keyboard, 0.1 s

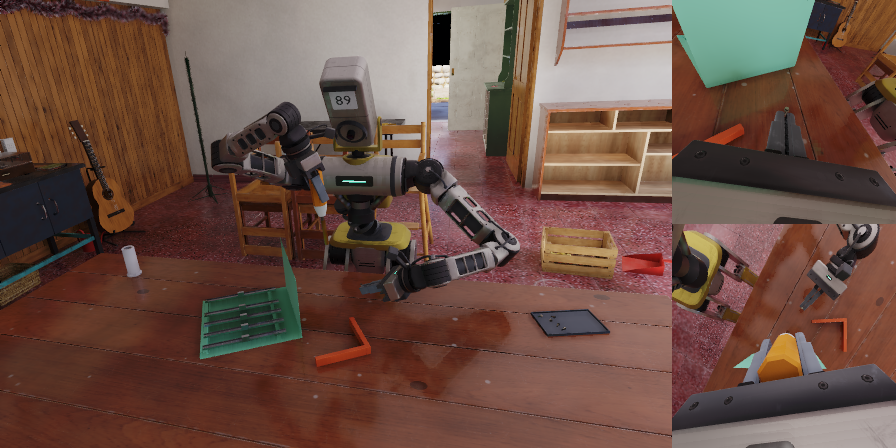R -60 321 1015, 32 93 16, 43 0 -90, 33. L 42 582 989, -79 42 45, 50 0 87, 2. Base. Camera 1417, -2 37 93, 100 6 0

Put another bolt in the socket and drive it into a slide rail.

R> d9 f18 w1 k1 q1 j1 x10 L> a14 r1 w3 i2 e4 j2 x2
